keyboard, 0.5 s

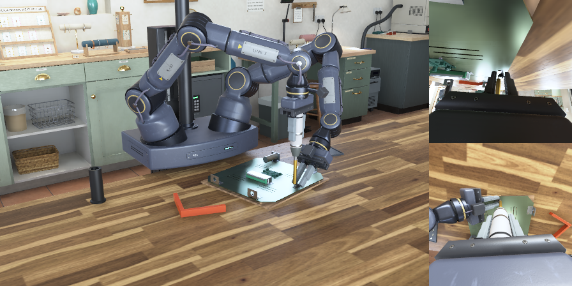R 239 424 1373, 0 100 0, -67 0 -75, 35. L 254 581 1384, -53 67 -52, 69 -1 -72, 17. Base. Camera 614, -1 31 95, 100 2 0

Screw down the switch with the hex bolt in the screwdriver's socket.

R> f3 w1 x35
